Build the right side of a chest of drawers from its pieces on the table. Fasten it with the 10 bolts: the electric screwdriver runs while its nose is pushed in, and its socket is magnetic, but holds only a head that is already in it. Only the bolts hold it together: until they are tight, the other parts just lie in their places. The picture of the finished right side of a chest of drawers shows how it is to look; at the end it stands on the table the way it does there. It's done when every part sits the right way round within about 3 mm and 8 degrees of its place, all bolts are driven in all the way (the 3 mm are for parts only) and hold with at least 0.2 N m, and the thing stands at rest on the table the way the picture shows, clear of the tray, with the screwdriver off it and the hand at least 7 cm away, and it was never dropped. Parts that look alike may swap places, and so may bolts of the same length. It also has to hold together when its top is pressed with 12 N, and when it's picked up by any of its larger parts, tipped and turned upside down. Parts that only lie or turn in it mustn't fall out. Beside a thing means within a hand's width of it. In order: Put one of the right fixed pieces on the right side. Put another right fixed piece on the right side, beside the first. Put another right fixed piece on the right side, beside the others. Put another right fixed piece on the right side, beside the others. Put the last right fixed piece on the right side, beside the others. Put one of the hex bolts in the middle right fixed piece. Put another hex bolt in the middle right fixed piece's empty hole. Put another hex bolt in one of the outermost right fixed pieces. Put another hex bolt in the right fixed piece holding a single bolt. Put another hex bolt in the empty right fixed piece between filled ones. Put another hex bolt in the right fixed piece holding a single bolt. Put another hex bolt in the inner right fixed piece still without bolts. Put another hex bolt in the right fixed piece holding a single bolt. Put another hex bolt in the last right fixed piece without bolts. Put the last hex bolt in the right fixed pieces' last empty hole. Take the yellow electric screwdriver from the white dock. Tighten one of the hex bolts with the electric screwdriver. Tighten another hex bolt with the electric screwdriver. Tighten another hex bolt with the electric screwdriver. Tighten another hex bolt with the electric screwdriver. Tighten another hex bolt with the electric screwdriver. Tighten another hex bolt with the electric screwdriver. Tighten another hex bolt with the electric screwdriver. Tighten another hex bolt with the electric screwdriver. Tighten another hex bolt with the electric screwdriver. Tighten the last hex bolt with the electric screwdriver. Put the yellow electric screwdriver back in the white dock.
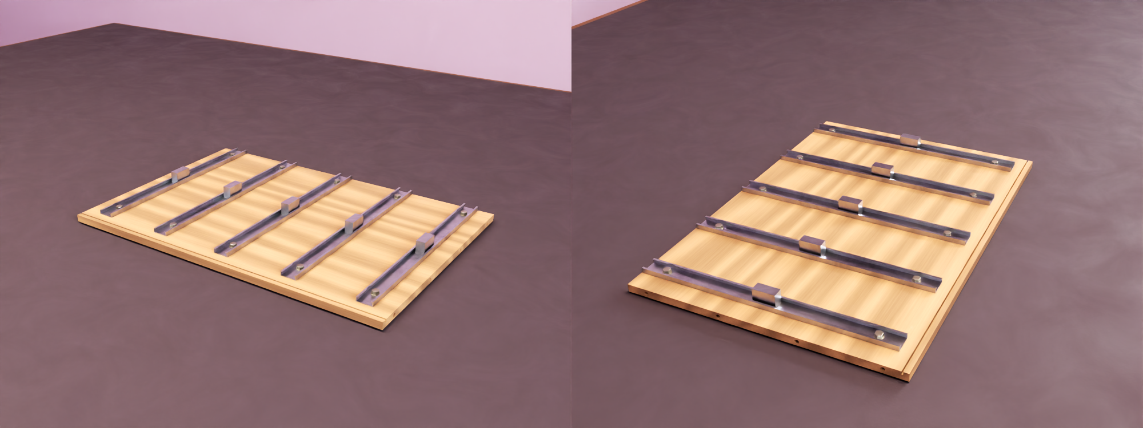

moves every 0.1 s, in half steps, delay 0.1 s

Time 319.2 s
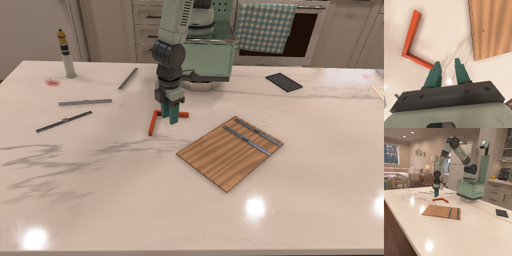C539 R484646440501600500562500422034e503512466

R409498546500510500500
R411500555500512500500
R418500559500514500500
R421500565500516500500
R425498568500516502500
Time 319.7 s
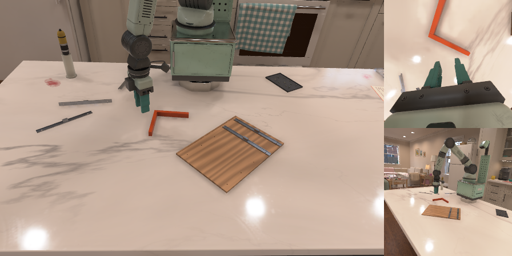C539 R460645455501600500553500415034e482510472

R430500573500516502500
R432506580500518500500
R435506587502520500500
R442504584502520500500
R447502589500522500500
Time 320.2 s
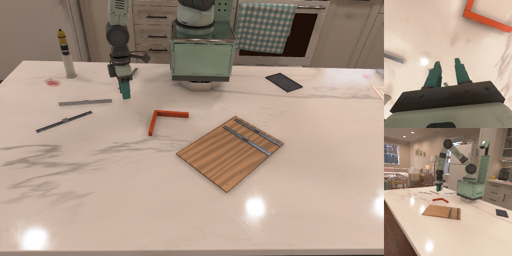C539 R441646476500600501538500407034e462509484

R452502592500522502500
R458504595500524502500
R464506597500526500500
R472510596500528500500
R478512596500530500500
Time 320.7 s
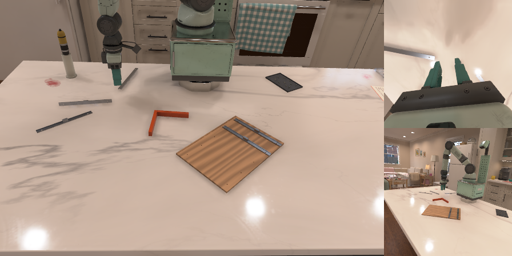C539 R430647502500600500516500401034e447508503

R488514596500530500500
R496518597500532500500
R499520594502530500500
R502518580502526500500
R504514562500520500500
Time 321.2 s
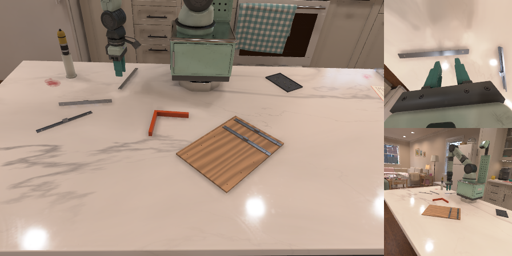C539 R428652528500600500487500401034e435511527

R506510542500514500500
R505506524500508500500
hold
hold
hold
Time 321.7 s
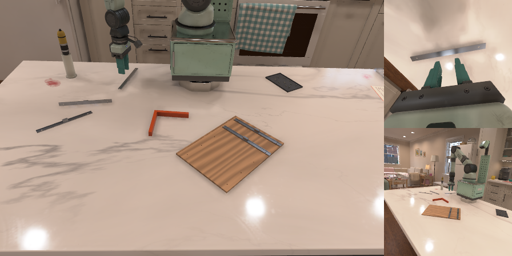C539 R429654536500600500478500402034e433513539

hold
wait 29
R498506502
R497512504
R495518503
R493522503
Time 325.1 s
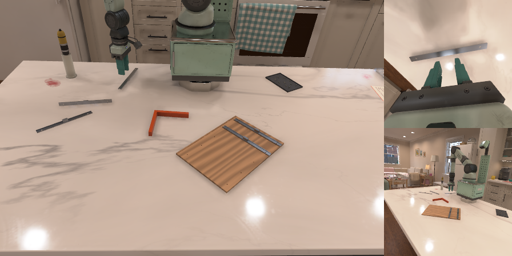C539 R429655536500600500478500402034e432515539

R492524500
R496524499
R502520500
R508512500e492514519
R513506499
